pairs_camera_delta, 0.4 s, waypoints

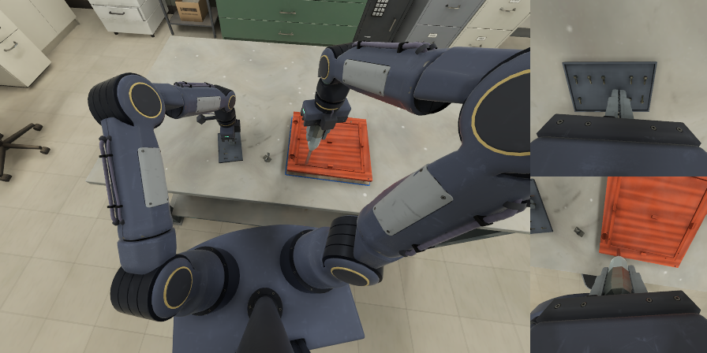R 152 -122 598, 0 45 89, 99 -13 6, 34. L -138 -143 831, 0 46 89, -4 -89 46, 2. Base. Camera 690, 0 -45 -89

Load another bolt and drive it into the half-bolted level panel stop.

R: position x=+2 y=-3 z=-1 rotation rx=-0.3 ry=-0.4 rz=+0.3 grip=-33 | L: position x=+0 y=+1 z=+1 rotation rx=+0.0 ry=+0.0 rz=+0.1 grip=-2 | base forward=+0 left=+0 turn_left=+0.0
